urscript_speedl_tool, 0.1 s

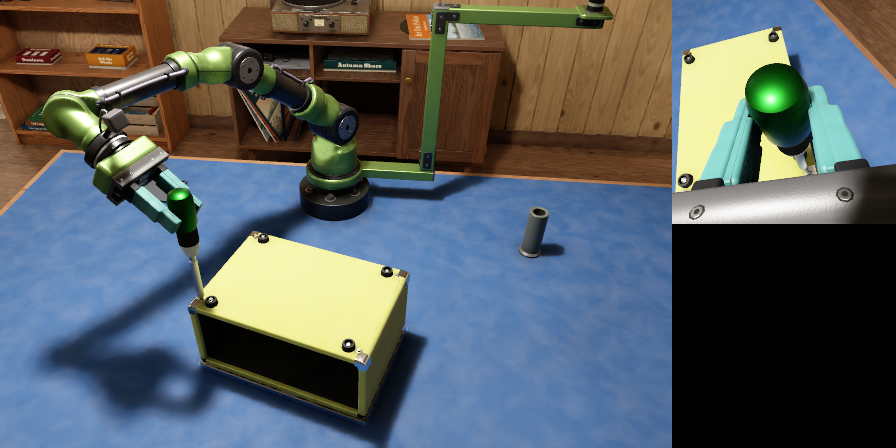R -230 491 667, 75 53 -40, -47 0 -88, 37. Camera 814, -1 61 79, 100 1 0

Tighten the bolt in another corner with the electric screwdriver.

speedl(in_tool([-0.024, -0.002, 0.021, 0.00, 0.00, 0.00]), a=5)
rq_move(254)
